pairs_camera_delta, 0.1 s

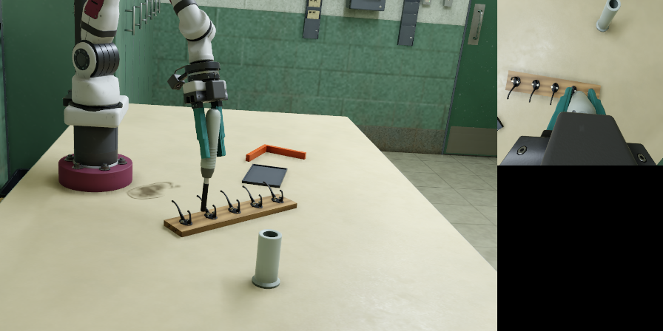R -70 -28 1166, 12 99 3, -71 11 -69, 30. Camera 1252, 8 -95 -31

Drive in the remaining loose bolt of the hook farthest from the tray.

position x=+2 y=-2 z=+1 rotation rx=+1.5 ry=+0.5 rz=-2.2 grip=-30
